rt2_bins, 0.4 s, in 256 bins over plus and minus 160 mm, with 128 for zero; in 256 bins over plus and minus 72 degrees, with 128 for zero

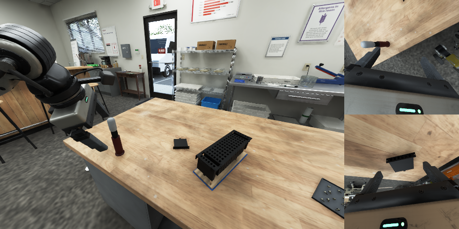R 327 -672 68, -46 -18 -87, 39 -92 -1, 108. L 347 281 289, 42 0 -91, -78 -51 -36, 108. Base. Camera 129 22 474, 87 22 -45, 24 -97 0

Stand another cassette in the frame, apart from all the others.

0 128 127 126 128 128 128 5 128 128 128 128 128 128 5 128 128 128
